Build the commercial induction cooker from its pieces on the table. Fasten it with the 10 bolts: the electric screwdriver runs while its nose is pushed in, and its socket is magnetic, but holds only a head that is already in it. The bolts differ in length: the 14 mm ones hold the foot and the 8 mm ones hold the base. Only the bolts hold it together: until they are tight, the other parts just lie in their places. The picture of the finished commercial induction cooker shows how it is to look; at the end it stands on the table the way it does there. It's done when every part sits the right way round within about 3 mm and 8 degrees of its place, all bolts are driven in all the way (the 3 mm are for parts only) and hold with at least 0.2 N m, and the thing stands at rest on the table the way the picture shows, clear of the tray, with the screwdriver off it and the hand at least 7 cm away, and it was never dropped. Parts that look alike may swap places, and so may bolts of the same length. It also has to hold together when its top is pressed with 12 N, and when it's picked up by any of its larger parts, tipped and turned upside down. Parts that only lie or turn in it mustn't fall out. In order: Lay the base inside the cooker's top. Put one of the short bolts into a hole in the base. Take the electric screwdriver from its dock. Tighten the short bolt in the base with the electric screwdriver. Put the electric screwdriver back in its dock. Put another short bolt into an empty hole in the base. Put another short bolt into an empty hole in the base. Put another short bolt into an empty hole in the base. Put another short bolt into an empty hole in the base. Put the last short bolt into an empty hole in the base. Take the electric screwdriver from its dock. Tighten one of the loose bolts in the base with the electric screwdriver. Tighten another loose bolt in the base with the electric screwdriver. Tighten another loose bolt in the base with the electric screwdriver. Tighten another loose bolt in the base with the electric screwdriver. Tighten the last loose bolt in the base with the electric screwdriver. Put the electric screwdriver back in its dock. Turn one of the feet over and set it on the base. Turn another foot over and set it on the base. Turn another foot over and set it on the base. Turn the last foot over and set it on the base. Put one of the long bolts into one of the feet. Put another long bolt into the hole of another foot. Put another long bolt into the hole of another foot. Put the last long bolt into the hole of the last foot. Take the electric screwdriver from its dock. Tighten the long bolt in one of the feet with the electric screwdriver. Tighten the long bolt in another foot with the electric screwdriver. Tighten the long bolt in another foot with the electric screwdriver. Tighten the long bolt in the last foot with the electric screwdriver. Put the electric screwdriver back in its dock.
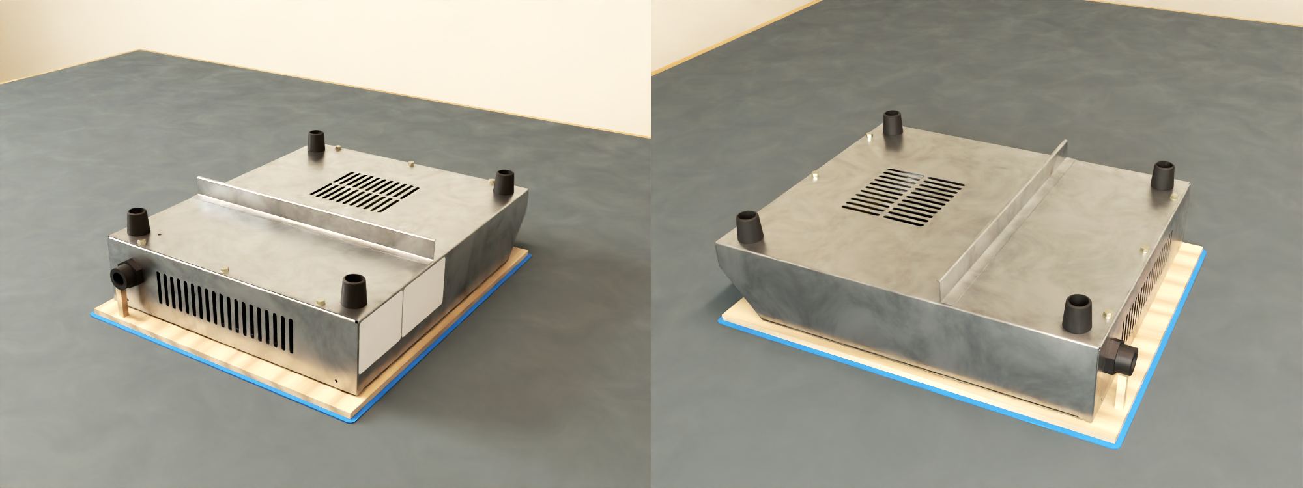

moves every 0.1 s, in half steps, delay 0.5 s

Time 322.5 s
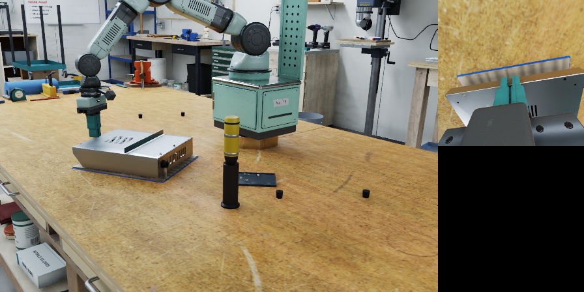C516 R399594595503600499535500594006e450478622

R500490500
R500484500
R500484500
hold
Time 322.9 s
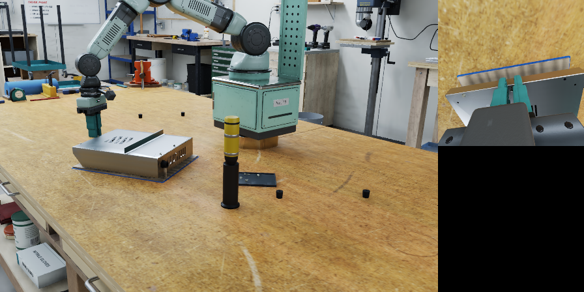C516 R399594595503600499535500594012e450478622

hold
R500500500
hold
hold
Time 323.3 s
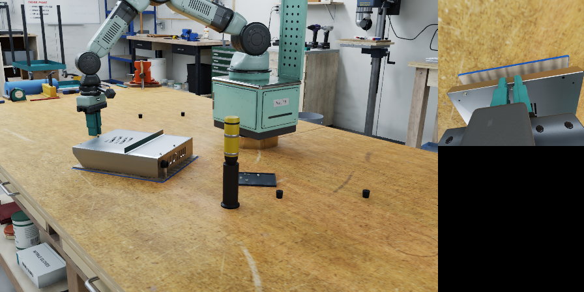C516 R399592595503600499535500594012e450477622

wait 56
R500498500500500500503
R504492499
R509480498501500502500
R527470492503500508496
R546466484505502513500
R567470475506502518500
